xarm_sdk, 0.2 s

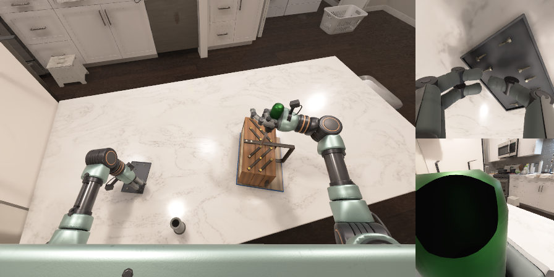R 548 -152 319, 33 94 -2, 94 -33 -2, 0, tips 0 6 137, 12 -31 60, -12 -31 61. L 406 297 21, 1 -23 -97, 68 72 -16, 7, tips 0 13 130, 12 -11 130, -12 -11 130. Base. Head 0 56. Camera 125 0 785, 56 0 -83, 0 -100 0
right.set_servo_cartesian([547.6, -151.5, 319.0, -125.3, -88.3, 15.7])
right.set_gripper_position(0)
right.move_thumb(0.0, 6.3, 137.1)
right.move_index(11.5, -30.6, 59.7)
right.move_middle(-11.5, -30.7, 61.4)
left.set_servo_cartesian([405.9, 297.2, 20.8, -170.7, 9.4, 138.1])
left.set_gripper_position(46)
left.move_thumb(0.0, 12.7, 129.7)
left.move_index(11.5, -11.1, 130.3)
left.move_middle(-11.5, -11.2, 130.3)
base.move(0.0, 0.0, 0.0)
head.move(0.1, 56.0)

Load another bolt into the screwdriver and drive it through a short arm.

right.set_servo_cartesian([547.0, -151.9, 317.4, -134.4, -88.0, 24.9])
right.move_thumb(0.0, 17.5, 131.4)
right.move_index(10.5, 11.3, 20.7)
right.move_middle(-10.5, 11.2, 20.5)
left.set_servo_cartesian([405.7, 297.1, 21.0, -170.7, 9.4, 138.1])
left.set_gripper_position(47)
left.move_thumb(0.0, 13.4, 129.4)
left.move_index(11.5, -11.5, 130.4)
left.move_middle(-11.5, -11.5, 130.4)
head.move(0.1, 56.1)
